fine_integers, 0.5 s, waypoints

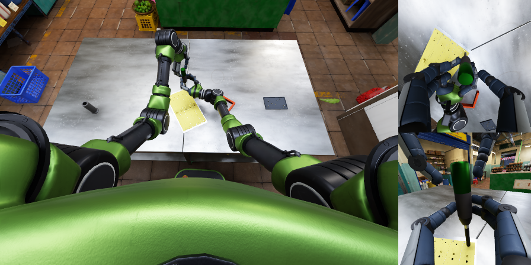R 711 129 887, 76 65 3, 65 -76 1, 23, tips 0 -21 144, 12 19 145, -12 19 146. L 715 138 949, 0 0 -100, 87 -49 0, 50, tips 0 34 145, 12 -33 147, -12 -33 147. Base. Camera 92 4 1576, 36 2 -93, 6 -100 0
71112,12916,88738,-17857,-6630,-18353,2322,0,-2130,14403,1152,1909,14524,-1152,1895,14551,71463,13797,94898,-27118,-15802,-66,4963,0,3392,14518,1152,-3297,14663,-1152,-3265,14654,0,0,0

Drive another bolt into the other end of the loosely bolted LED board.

71078,12912,88795,-17853,-6618,-18349,859,0,-360,13753,1151,472,13951,-1151,464,13967,71478,13786,94915,-27124,-15806,-85,2379,0,2660,14573,1151,-2548,14654,-1152,-2517,14645,10,5,7
